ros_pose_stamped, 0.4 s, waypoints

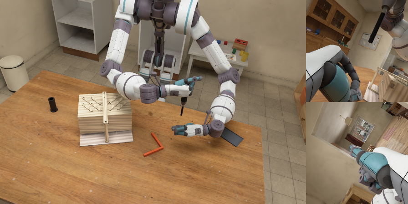R 552 343 453, -91 40 8, 41 91 3, 0, tips 84 118 99, 32 46 76, 7 44 71. L 630 293 143, -8 -93 -36, -88 24 -40, 0, tips 24 -50 133, 28 -66 135, 9 -55 82. Base. Camera 1587 381 1150, -74 -17 -65, -29 95 8
right_pose: {position: {x: 0.5518, y: 0.3427, z: 0.4535}, orientation: {x: -0.132, y: -0.666, z: -0.161, w: 0.717}}
right_gripper: {position: 0.0000}
right_thumb: {thumb_x: 0.0839, thumb_y: 0.1176, thumb_z: 0.0986}
right_index: {index_x: 0.0320, index_y: 0.0463, index_z: 0.0759}
right_middle: {middle_x: 0.0069, middle_y: 0.0442, middle_z: 0.0712}
left_pose: {position: {x: 0.6298, y: 0.2928, z: 0.1426}, orientation: {x: 0.408, y: -0.717, z: 0.463, w: 0.322}}
left_gripper: {position: 0.0000}
left_thumb: {thumb_x: 0.0239, thumb_y: -0.0500, thumb_z: 0.1329}
left_index: {index_x: 0.0277, index_y: -0.0656, index_z: 0.1353}
left_middle: {middle_x: 0.0087, middle_y: -0.0547, middle_z: 0.0822}
base: {forward: 0.0000, left: 0.0000, turn_left: 0.000}

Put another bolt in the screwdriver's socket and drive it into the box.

right_pose: {position: {x: 0.5518, y: 0.3418, z: 0.4543}, orientation: {x: -0.134, y: -0.669, z: -0.163, w: 0.713}}
right_thumb: {thumb_x: 0.0839, thumb_y: 0.1183, thumb_z: 0.0988}
right_index: {index_x: 0.0318, index_y: 0.0488, index_z: 0.0746}
right_middle: {middle_x: 0.0071, middle_y: 0.0472, middle_z: 0.0686}
left_pose: {position: {x: 0.6361, y: 0.2895, z: 0.1776}, orientation: {x: 0.439, y: -0.608, z: 0.534, w: 0.390}}
left_gripper: {position: 0.0010}
left_thumb: {thumb_x: 0.0244, thumb_y: -0.0510, thumb_z: 0.1317}
left_index: {index_x: 0.0277, index_y: -0.0630, index_z: 0.1338}
left_middle: {middle_x: 0.0087, middle_y: -0.0543, middle_z: 0.0829}
base: {forward: 0.0000, left: -0.0004, turn_left: 0.000}
